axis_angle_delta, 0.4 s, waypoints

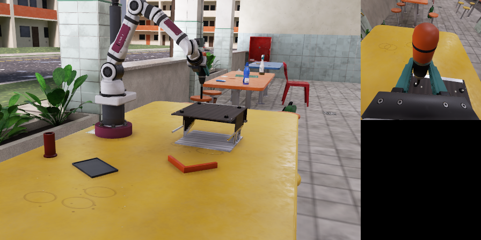R 359 210 1044, 1 87 -50, 100 0 1, 34. Camera 773 -1317 1193, -31 92 -23, 94 33 3

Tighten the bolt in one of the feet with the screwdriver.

position: -0.7 0.3 0.1; rotation: -0.54 0.42 0.73 0.8; gripper: 0.1
